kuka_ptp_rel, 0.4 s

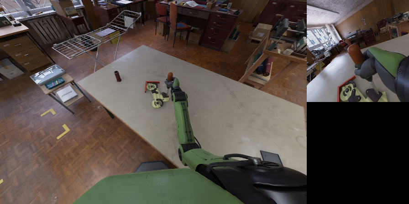R joints 16 2 94 -39 69, 677 -149 926, 69 54 -48, 65 -75 11, 2, tips 15 45 122, 23 63 123, 6 60 123, -10 44 57. Torso joints 701. Base. Head -5 54. Camera 123 -6 1447, 59 -5 -81, -9 -100 0

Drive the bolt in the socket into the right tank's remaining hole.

PTP_REL {A1 0.24, A2 0.05, A3 0.66, A4 -0.86, A5 0.03}
GRIP(0.0)
SET_thumb({thumb_x -1.3, thumb_y 0.6, thumb_z -0.6})
